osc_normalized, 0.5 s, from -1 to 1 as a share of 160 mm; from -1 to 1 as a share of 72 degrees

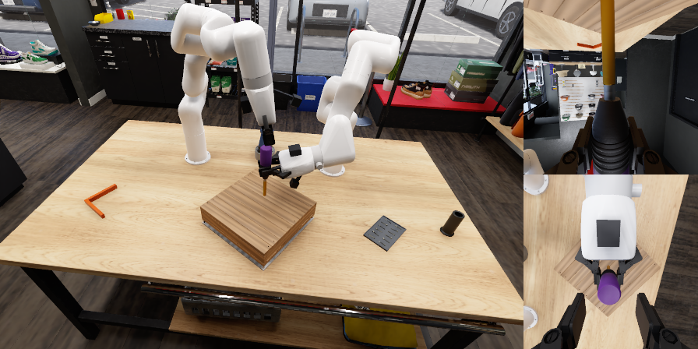R 441 40 397, -3 20 -98, 98 18 1, 58. L 438 39 267, 17 -96 -22, 99 17 0, 36. Camera 1147 87 807, -78 -7 -63, -11 99 3

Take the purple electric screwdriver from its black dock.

[-0.018, -0.009, -0.251, 0.000, 0.000, 0.000, -0.30, 0.000, 0.000, 0.000, 0.000, 0.000, 0.000, 0.99]
